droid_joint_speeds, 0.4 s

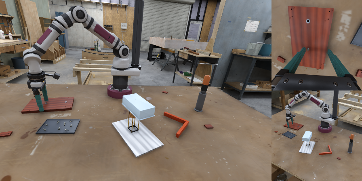R joints 60 50 88 -23 52 16, 200 -400 30, -12 -2 -99, 98 13 -12, 80. Camera 910 -54 407, -91 16 -38, 15 99 7

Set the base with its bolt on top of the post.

[0.00, 0.03, 0.00, 0.01, -0.03, 0.02, 0.01]
